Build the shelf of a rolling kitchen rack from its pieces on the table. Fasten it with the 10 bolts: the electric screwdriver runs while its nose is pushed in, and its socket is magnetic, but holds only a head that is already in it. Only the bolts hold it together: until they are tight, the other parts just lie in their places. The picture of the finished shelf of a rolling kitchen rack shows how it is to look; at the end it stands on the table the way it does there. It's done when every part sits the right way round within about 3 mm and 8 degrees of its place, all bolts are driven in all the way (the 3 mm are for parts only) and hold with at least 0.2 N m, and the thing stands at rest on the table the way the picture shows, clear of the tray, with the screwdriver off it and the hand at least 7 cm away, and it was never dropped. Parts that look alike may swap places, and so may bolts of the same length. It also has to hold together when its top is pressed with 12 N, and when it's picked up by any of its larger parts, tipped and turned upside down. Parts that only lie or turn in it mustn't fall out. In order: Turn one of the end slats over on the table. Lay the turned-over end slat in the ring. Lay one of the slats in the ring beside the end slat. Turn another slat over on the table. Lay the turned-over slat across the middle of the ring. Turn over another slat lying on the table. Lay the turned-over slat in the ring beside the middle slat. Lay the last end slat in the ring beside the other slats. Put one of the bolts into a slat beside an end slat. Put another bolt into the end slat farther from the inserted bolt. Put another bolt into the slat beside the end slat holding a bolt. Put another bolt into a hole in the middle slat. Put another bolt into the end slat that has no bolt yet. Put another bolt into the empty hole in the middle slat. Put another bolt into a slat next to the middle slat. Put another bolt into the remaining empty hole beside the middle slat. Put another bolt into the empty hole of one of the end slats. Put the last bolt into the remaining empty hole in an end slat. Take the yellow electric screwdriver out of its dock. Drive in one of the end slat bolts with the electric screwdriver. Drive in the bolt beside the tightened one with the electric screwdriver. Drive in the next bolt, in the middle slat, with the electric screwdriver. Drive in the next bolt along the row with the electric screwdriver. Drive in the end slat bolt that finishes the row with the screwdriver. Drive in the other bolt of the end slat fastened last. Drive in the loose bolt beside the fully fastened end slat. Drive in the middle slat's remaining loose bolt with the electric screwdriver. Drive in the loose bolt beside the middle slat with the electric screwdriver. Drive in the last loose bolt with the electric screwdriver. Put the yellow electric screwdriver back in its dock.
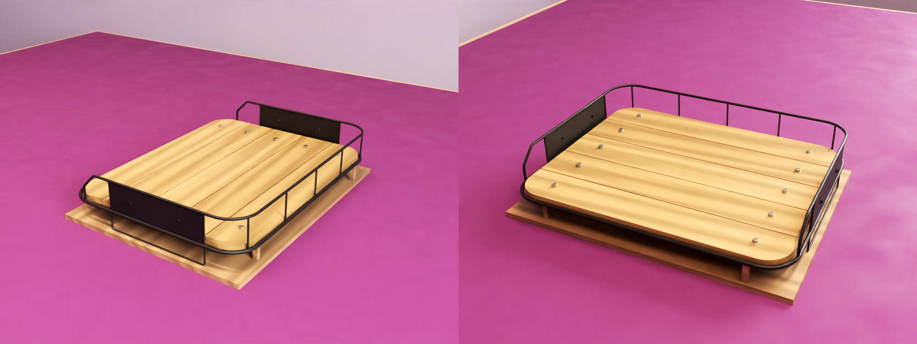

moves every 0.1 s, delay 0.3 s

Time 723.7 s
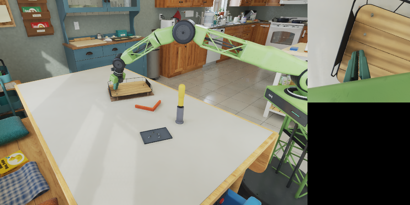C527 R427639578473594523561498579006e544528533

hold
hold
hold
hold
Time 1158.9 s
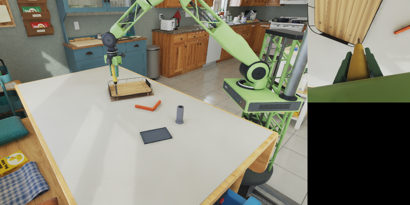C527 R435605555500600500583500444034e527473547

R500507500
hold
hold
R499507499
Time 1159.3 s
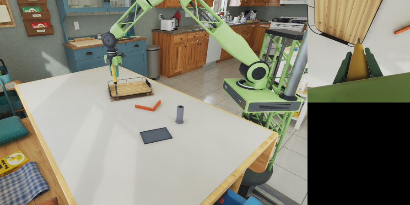C527 R435606555500600500583500444034e527473547

hold
hold
hold
hold
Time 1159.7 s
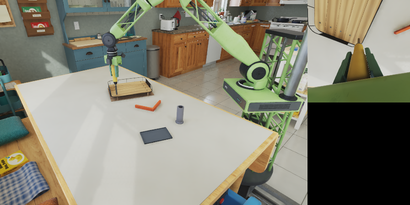C527 R435606555501600501583500444034e527473547

R500507500
hold
hold
hold
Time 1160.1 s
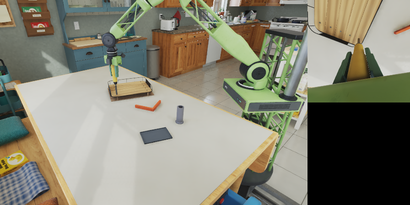C527 R435606555501600501583500444034e527473547

hold
hold
R500507499
hold
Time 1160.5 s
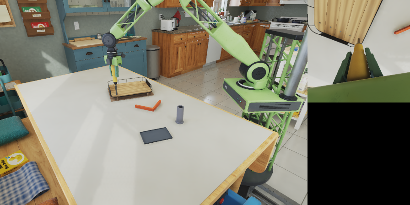C527 R435606555500600500583500444034e527473547

R499507500
R499507500
hold
hold
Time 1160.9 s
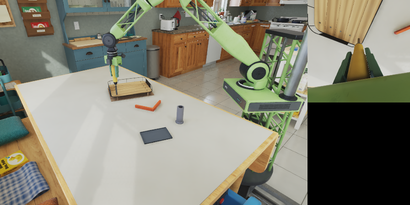C527 R435606555500600501583500444034e527473547

hold
R500508500
hold
R499507499
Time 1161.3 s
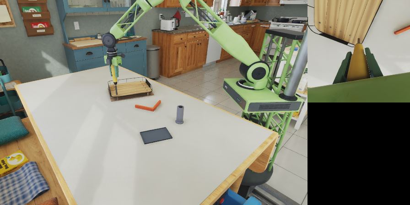C527 R435606555501600500583500445034e526474547

hold
hold
R500507500
hold
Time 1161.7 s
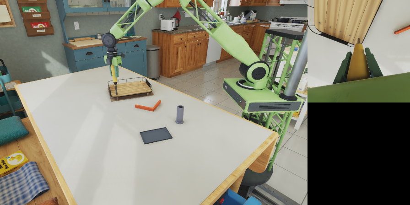C527 R435606555501600500583500444034e526473547

hold
hold
hold
hold
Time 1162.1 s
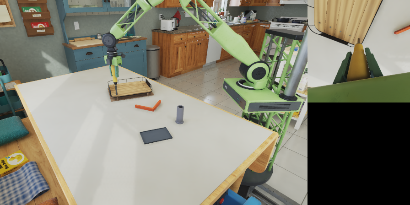C527 R435606555500600500583500444034e527473547

hold
hold
hold
hold
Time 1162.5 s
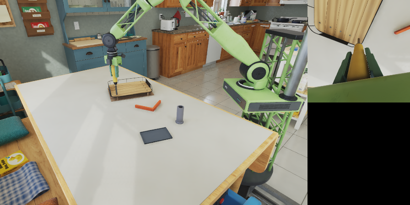C527 R435606555500600501583500444034e527473547

hold
hold
hold
hold
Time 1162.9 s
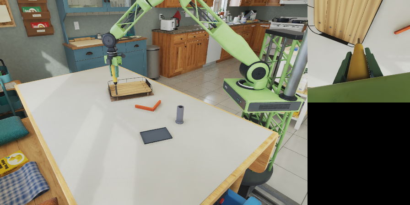C527 R435606555500600500583500444034e527473547

hold
hold
hold
hold
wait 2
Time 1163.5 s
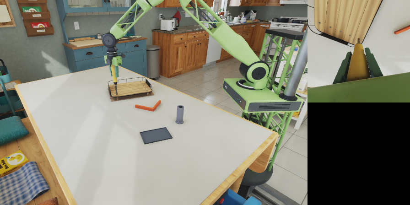C527 R435606555500600501583500444034e527473547

hold
hold
hold
hold
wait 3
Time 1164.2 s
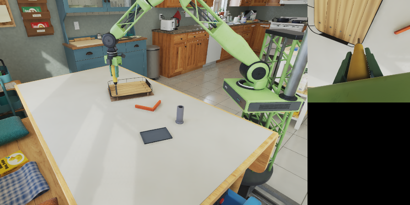C527 R435606555500600500583500444034e527473547

hold
hold
hold
hold
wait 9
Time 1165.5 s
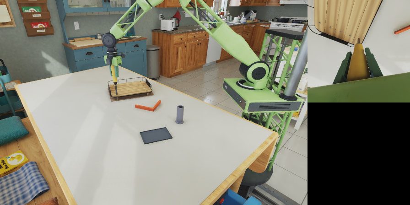C527 R435606555500600500583500444034e527473547

hold
hold
hold
hold
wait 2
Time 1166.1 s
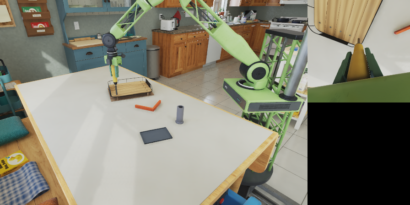C527 R435606555500600500583500444034e527473547

hold
hold
hold
hold
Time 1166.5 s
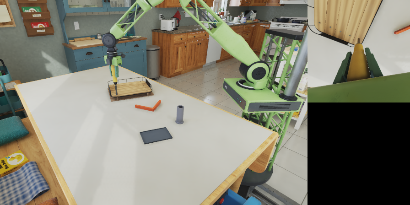C527 R435606555500600500583500444034e527473547

hold
hold
hold
hold
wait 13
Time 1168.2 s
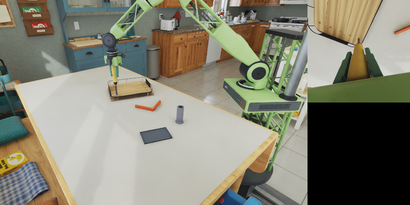C527 R435606555500600500583500444034e527473547

hold
hold
hold
hold
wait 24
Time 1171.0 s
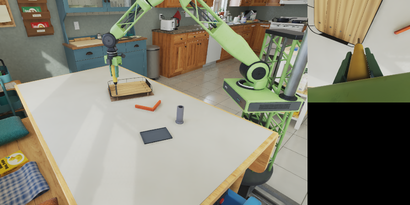C527 R435606555500600500583500444034e527473547

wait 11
R500505499
R500503499
R499499500
R499495500
R499493500
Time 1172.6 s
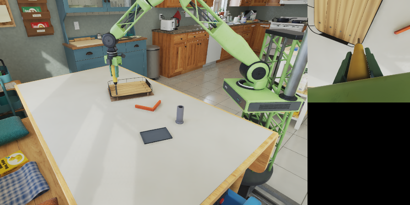C527 R435606555500600501583500444034e527473547

R500489500
R501489500
R501492500
R500490500
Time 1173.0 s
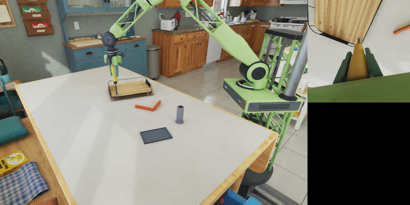C527 R435604555501600500583500444034e527473547

R500483500
R501474500
R501469500
R500472500
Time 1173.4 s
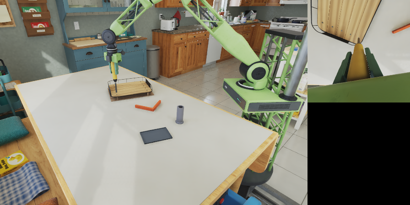C527 R435600555500600500583500444034e529470547

R500480500
R499491500
hold
hold
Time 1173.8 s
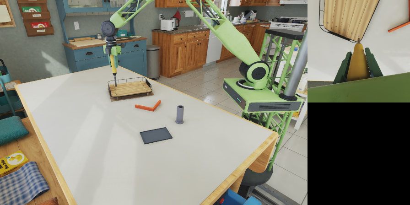C527 R435588555500600500583500444034e534465547

R500499500
hold
hold
hold
